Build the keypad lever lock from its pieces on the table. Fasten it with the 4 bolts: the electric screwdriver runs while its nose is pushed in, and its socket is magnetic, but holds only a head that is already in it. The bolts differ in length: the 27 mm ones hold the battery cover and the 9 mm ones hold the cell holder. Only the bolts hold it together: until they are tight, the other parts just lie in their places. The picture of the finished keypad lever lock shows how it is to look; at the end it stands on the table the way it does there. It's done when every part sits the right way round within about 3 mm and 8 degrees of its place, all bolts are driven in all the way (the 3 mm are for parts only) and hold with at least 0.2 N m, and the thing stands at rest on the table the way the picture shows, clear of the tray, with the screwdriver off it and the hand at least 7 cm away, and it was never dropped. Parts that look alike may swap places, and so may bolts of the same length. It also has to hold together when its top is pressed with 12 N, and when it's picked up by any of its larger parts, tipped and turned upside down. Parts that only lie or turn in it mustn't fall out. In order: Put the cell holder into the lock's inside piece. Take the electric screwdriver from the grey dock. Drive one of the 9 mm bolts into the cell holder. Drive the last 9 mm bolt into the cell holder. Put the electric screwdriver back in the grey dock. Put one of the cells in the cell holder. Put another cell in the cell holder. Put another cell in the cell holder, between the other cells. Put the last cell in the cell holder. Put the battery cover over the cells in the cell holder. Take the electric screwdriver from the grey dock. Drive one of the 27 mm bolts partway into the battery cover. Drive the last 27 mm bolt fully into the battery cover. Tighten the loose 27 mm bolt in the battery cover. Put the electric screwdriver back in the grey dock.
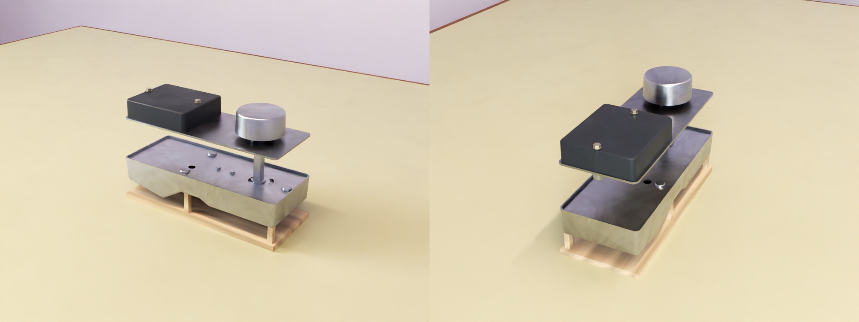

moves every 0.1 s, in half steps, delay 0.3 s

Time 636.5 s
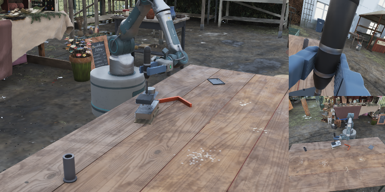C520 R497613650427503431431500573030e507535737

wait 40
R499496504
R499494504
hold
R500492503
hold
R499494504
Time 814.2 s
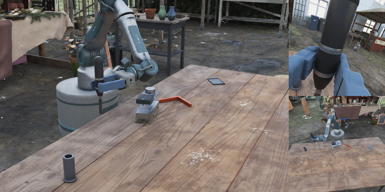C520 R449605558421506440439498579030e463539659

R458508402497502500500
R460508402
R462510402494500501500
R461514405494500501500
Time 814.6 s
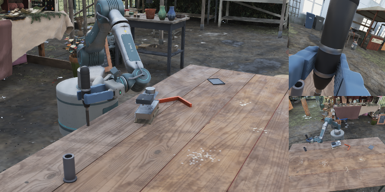C520 R440608538418506443443498582030e460551646

R471524429494500501500
R485532462
R497524491
hold
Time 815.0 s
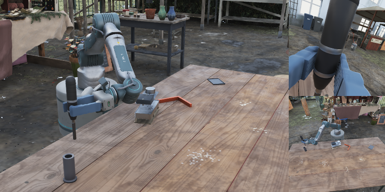C520 R433612520417504444444499583030e457566635

hold
hold
hold
hold
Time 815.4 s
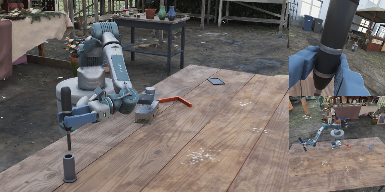C520 R432616517418503443443500582030e457568633

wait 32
R498498503
R493508500
R491522496
R491540496499498502500
R494552501
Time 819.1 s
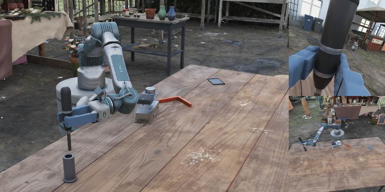C520 R432617517418503443443500582030e457569633

R496558502
R499554502
R502546501
R502536504
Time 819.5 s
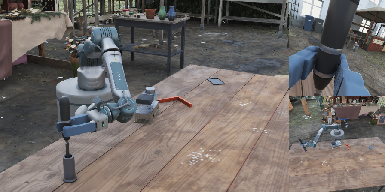C520 R430629516418502443443500582030e457575630

R500526503
R498524503
hold
R498502503
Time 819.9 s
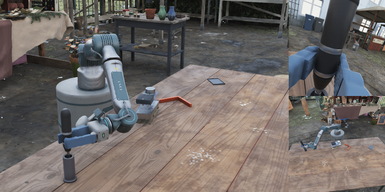C520 R431638516418503443443500582030e458581628

hold
hold
hold
hold
hold
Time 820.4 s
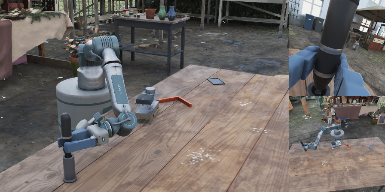C520 R430639516418503443443500582030e458583628

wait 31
R501496506
R501498506500502500500
R501500506
hold
R499500504
R498500503
R498502503
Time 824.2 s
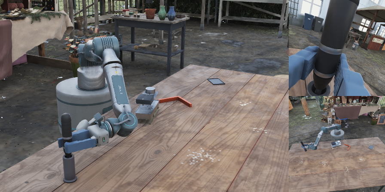C520 R431640516418503443443499582030e459584627

R498500503
R498502503
R499502504
R500502503
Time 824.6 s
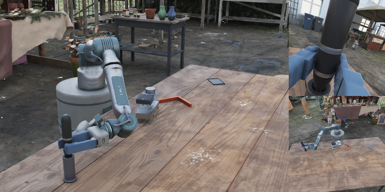C520 R430641516418503443443499582030e458584627

R500500503
hold
R500498503
R499498502
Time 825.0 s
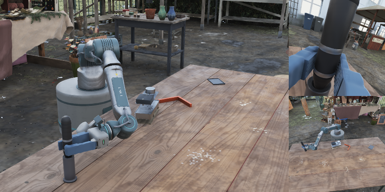C520 R431642517418503443443499582030e459585627

hold
R498498503
R499498504
hold
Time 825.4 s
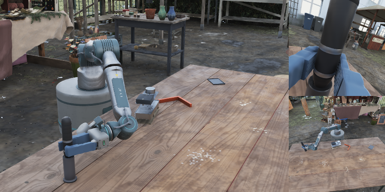C520 R431643516418503443443499582030e459586627

R498494503
R498494503
hold
hold
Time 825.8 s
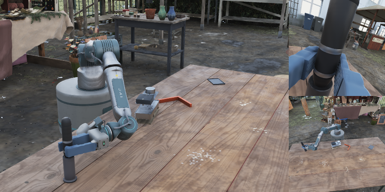C520 R431643516418503443443500582030e459586627

hold
hold
hold
hold
R498496503500500500526
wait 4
R500498503
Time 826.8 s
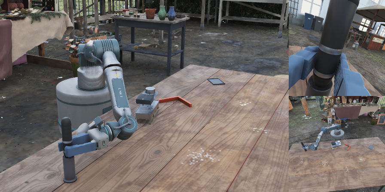C520 R430643516418503443443500582058e458586627

hold
hold
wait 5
R501496506
R505496513
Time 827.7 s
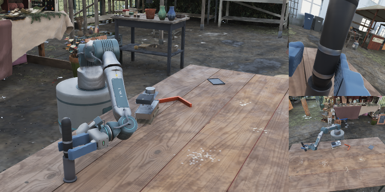C520 R430643516418503443443499582056e459586627

R515496523
R536494535
R553490543
R563486545
R561480541
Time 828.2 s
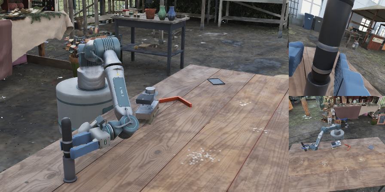C520 R436643521418503443443499582056e461583628

R551478532
R532482520
R516488509
hold
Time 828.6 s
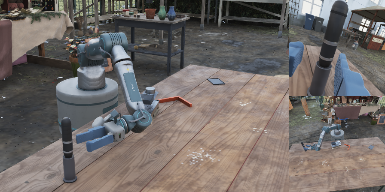C520 R446640528418503443443499582056e468579633

hold
hold
hold
hold
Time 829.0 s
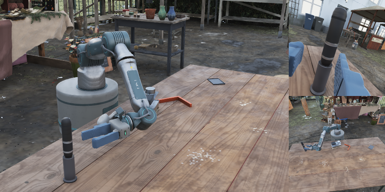C520 R448639529418503443443499582056e469578633

hold
hold
hold
hold
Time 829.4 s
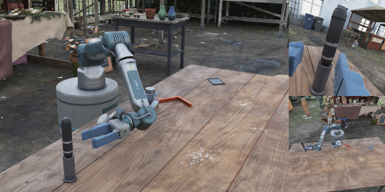C520 R448639529418503443443499582056e469578633

hold
hold
hold
hold
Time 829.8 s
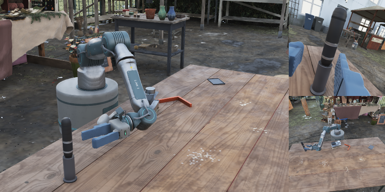C520 R448639529418503443443499582056e469578633

done
